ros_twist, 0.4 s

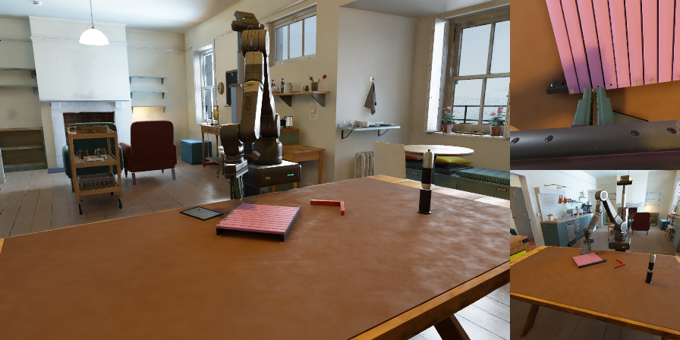R 346 -313 84, 4 10 -99, 61 -79 -6, 6. Base. Camera 1463 -921 415, -84 51 -19, 52 85 -1

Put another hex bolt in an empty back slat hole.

twist: {linear: {x: 0.012, y: 0.007, z: -0.032}, angular: {x: -0.05, y: -0.12, z: 0.14}}
gripper: {position: 0.000}
cmd_vel: {linear: {x: 0.000, y: 0.000}, angular: {z: 0.000}}
